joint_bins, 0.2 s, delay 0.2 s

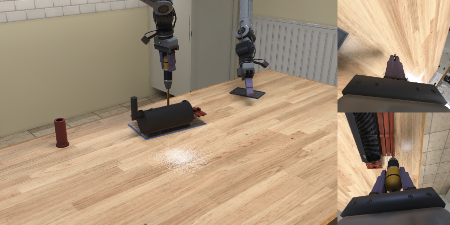R joints 56 54 -107 122 -52 -36 55, 245 -203 216, 0 12 -99, -100 0 0, 36. L joints 9 37 -67 81 1 -19 -57, 384 150 63, 50 -35 -79, 57 -56 61, 2. Torso joints 665. Base. Camera 1435 -1183 647, -71 59 -38, 64 77 -1

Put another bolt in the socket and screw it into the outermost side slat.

128 128 128 128 128 128 128 0 136 119 112 119 146 128 90 1 128 128 128 128
